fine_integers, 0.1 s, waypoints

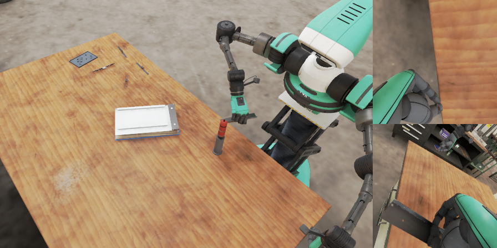R 397 -136 123, 3 1 -100, 43 90 2, 0, tips 18 40 106, 19 52 108, 6 44 64, -10 42 57, -21 41 52. L 539 387 48, -70 -44 -56, -47 -30 83, 0, tips 15 -41 124, 16 -53 125, 6 -44 70, -10 -41 62, -21 -40 57. Base. Camera 1242 368 1115, -47 -48 -74, -75 65 6
39733,-13609,12292,6938,30372,267,0,1773,3958,10608,1926,5185,10773,640,4447,6422,-976,4209,5736,-2124,4097,5240,53889,38712,4825,19439,-10715,-5689,0,1516,-4095,12388,1641,-5336,12504,642,-4360,6979,-993,-4105,6236,-2138,-3977,5658,0,0,0

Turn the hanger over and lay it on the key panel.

39378,-17734,11976,4289,30961,244,0,1809,4316,10423,2001,4801,10514,637,4381,6482,-1068,4191,5725,-2022,4025,5322,53853,38751,4818,19541,-10781,-5635,91,1470,-4219,12409,1631,-5215,12415,640,-4359,6988,-993,-4104,6242,-2132,-3976,5666,1,19,7
